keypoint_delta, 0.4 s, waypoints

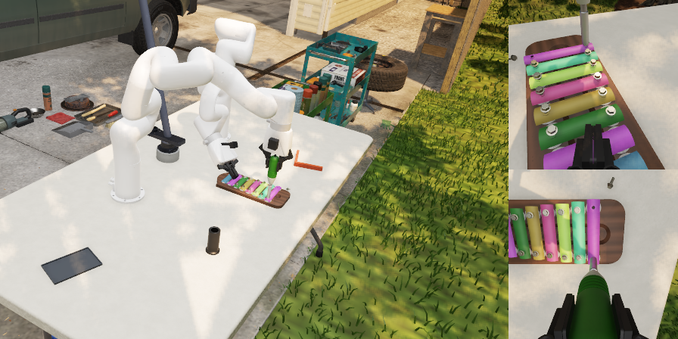R 178 827 1518, 0 100 1, 90 0 -43, 35. L 32 961 1642, 58 56 -59, -71 0 -70, 0. Camera 1010, 6 49 87, 99 -12 0

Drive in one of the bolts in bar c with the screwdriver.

R501503499506499498489500506 L501502501494504498501504504
